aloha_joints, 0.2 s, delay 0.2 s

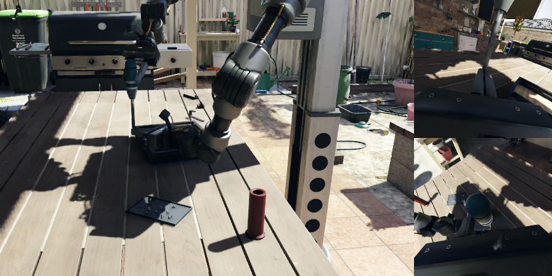R joints 86 2 -110 87 -20 -18 -79, 562 175 287, 33 69 -64, 90 -43 0, 36. L joints 40 32 -118 70 65 0 -112, 555 180 111, 82 -58 -2, -58 -82 0, 2. Torso joints 865. Base. Camera 453 1438 543, -10 -93 -34, -99 10 2
[0.698, 0.567, -2.056, 1.220, 1.132, 0.002, -1.959, 0.02, 1.505, 0.031, -1.927, 1.523, -0.353, -0.314, -1.373, 0.33, 0.865, 0.000, 0.000, 0.000]

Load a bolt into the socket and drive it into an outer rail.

[0.695, 0.563, -2.054, 1.213, 1.131, 0.004, -1.957, 0.13, 1.505, 0.033, -1.927, 1.526, -0.355, -0.315, -1.371, 0.00, 0.865, 0.000, 0.000, 0.000]
